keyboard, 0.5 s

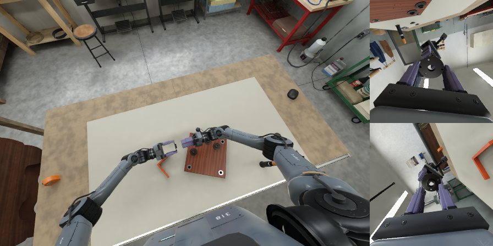R -9 787 162, -95 0 -30, 10 94 -33, 37. L -69 786 144, 95 0 31, -28 -43 86, 60. Base. Camera 1023, 0 93 36, 100 0 0

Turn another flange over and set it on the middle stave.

R> a12 s3 L> x4
